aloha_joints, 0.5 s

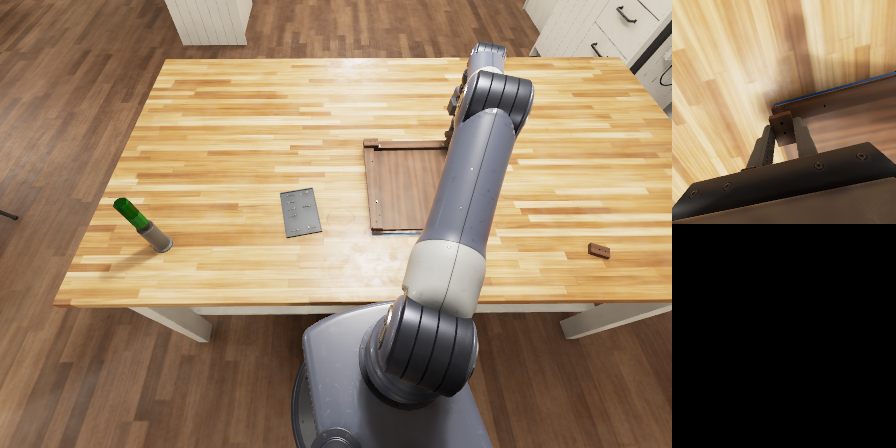R joints 33 74 29 0 77 67, 618 -357 828, 0 1 -100, -99 17 0, 28. Torso joints 471. Base. Camera 8 137 1481, 50 -11 -86, -22 -98 0
[0.569, 1.284, 0.514, -0.004, 1.344, 1.169, 0.26, 0.471, 0.000, 0.000, 0.000]

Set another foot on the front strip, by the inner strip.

[0.564, 1.318, 0.507, -0.004, 1.318, 1.200, 0.16, 0.471, 0.000, 0.000, 0.000]
